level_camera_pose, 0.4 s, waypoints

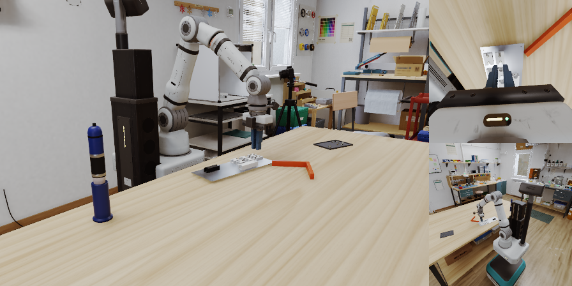R 156 323 1193, 0 100 0, 64 0 -77, 11. Base. Camera 1147, 0 25 97, 100 0 0
R539581548500600500564500423011 B500500500

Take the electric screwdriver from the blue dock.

R539578548500600500564500423011
